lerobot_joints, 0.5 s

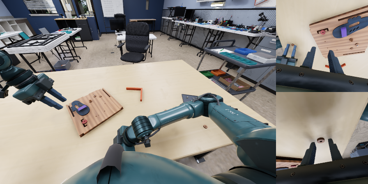R joints 61 29 -94 127 -128 57 -169, 262 57 19, 0 58 -82, -100 0 0, 34. L joints 94 65 -85 105 109 -85 131, 440 254 192, 1 -34 -94, 100 0 0, 34. Torso joints 317. Base. Head -12 42. Camera 111 -18 492, 73 -16 -67, -21 -98 0
{"right_j1.pos": 60.7, "right_j2.pos": 29.0, "right_j3.pos": -94.5, "right_j4.pos": 127.4, "right_j5.pos": -127.8, "right_j6.pos": 56.5, "right_j7.pos": -169.1, "right_grip.pos": 31, "left_j1.pos": 93.9, "left_j2.pos": 64.8, "left_j3.pos": -84.7, "left_j4.pos": 104.7, "left_j5.pos": 108.9, "left_j6.pos": -85.1, "left_j7.pos": 130.7, "left_grip.pos": 31, "t1.pos": 317.1, "forward.pos": 0.0, "left.pos": 0.0, "turn_left.pos": 0.0, "pan.pos": -12.1, "tilt.pos": 41.8}

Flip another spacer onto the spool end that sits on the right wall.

{"right_j1.pos": 63.4, "right_j2.pos": 28.7, "right_j3.pos": -97.7, "right_j4.pos": 127.1, "right_j5.pos": -128.3, "right_j6.pos": 54.1, "right_j7.pos": -167.1, "right_grip.pos": 31, "left_j1.pos": 93.9, "left_j2.pos": 64.8, "left_j3.pos": -84.7, "left_j4.pos": 104.7, "left_j5.pos": 108.9, "left_j6.pos": -85.1, "left_j7.pos": 130.7, "left_grip.pos": 31, "t1.pos": 317.5, "forward.pos": -0.1, "left.pos": 0.3, "turn_left.pos": 0.0, "pan.pos": -12.1, "tilt.pos": 41.8}
